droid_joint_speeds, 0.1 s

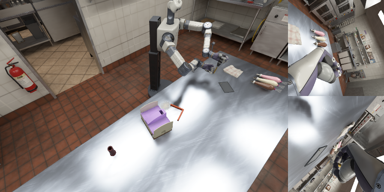R joints 68 44 -105 116 -14 -73 5, 586 -193 100, 79 -59 -16, 52 79 -32, 0, tips 18 39 107, 20 52 108, 6 44 70, -9 40 63, -21 40 57. L joints 89 0 -111 85 -7 -67 -140, 652 -190 278, 56 -81 16, -81 -52 26, 0, tips 18 -32 123, 21 -40 122, 5 -34 118, -10 -39 74, -22 -37 72. Torso joints 649. Base. Camera 375 -1476 1075, -28 60 -75, 93 36 -7

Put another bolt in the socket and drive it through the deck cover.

[0.00, 0.00, 0.00, 0.00, 0.00, 0.00, 0.00, 1.00, 0.000, 0.000, 0.000, 0.000, 0.000, 0.000, 0.000, 0.000, 0.000, 0.000, 0.000, 0.000, 0.000, 0.000, 0.000, 0.00, 0.00, 0.00, 0.00, 0.00, 0.00, 0.00, 1.00, 0.000, 0.000, 0.000, 0.000, 0.000, 0.000, 0.000, 0.000, 0.000, 0.000, 0.000, 0.000, 0.000, 0.000, 0.000, 0.000, 0.000, 0.000, 0.00]
